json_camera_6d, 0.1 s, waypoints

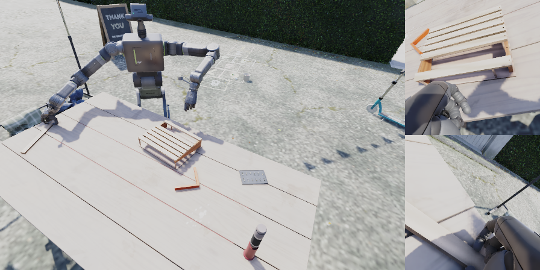R -1050 -70 1467, -5 76 65, -100 -8 1, 12, tips 17 28 106, 18 66 107, 6 45 63, -10 43 56, -22 42 51. L -109 -190 1484, -17 58 79, 19 -77 61, 21, tips 16 -21 107, 17 -72 108, 6 -44 74, -10 -40 66, -21 -39 60. Base. Camera 948, 5 -76 -65
{"right": {"position": [-1.050, -0.070, 1.467], "rotation": [-0.055, 0.647, -0.761, -0.997, -0.078, 0.006], "gripper": 0.012, "thumb": [0.017, 0.028, 0.106], "index": [0.018, 0.066, 0.107], "middle": [0.006, 0.045, 0.063], "ring": [-0.010, 0.043, 0.056], "little": [-0.022, 0.042, 0.051]}, "left": {"position": [-0.109, -0.190, 1.484], "rotation": [-0.966, -0.258, -0.019, 0.193, -0.770, 0.608], "gripper": 0.021, "thumb": [0.016, -0.021, 0.107], "index": [0.017, -0.072, 0.108], "middle": [0.006, -0.044, 0.074], "ring": [-0.010, -0.040, 0.066], "little": [-0.021, -0.039, 0.060]}, "base": [0.000, 0.000, 0.000]}

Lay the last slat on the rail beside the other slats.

{"right": {"position": [-1.026, -0.095, 1.498], "rotation": [-0.101, 0.641, -0.761, -0.993, -0.106, 0.043], "gripper": 0.000, "thumb": [0.018, 0.034, 0.104], "index": [0.018, 0.061, 0.105], "middle": [0.006, 0.044, 0.063], "ring": [-0.011, 0.042, 0.056], "little": [-0.021, 0.042, 0.051]}, "left": {"position": [-0.109, -0.191, 1.484], "rotation": [-0.967, -0.256, -0.020, 0.191, -0.768, 0.611], "gripper": 0.022, "thumb": [0.016, -0.022, 0.107], "index": [0.016, -0.072, 0.108], "middle": [0.006, -0.044, 0.074], "ring": [-0.010, -0.040, 0.066], "little": [-0.021, -0.039, 0.060]}, "base": [0.000, 0.000, 0.001]}
